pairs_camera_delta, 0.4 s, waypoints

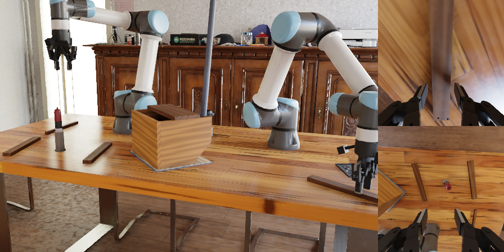R -543 -262 1657, -1 98 21, -95 -7 29, 52. L 560 188 1235, -1 98 22, 77 -13 63, 51. Camera 491, 0 -98 -22

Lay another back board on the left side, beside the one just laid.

L: position x=+0 y=+10 z=+3 rotation rx=-0.2 ry=+0.0 rz=-0.1
